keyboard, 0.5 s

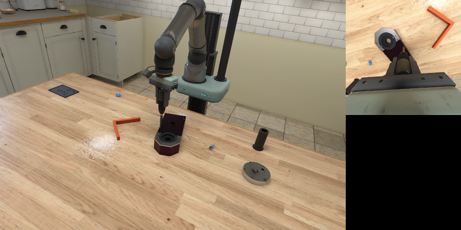R -8 438 792, 1 100 -1, -79 2 61, 30. Base. Camera 617, 4 53 85, 100 -8 0

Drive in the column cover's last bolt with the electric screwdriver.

> f2 x30
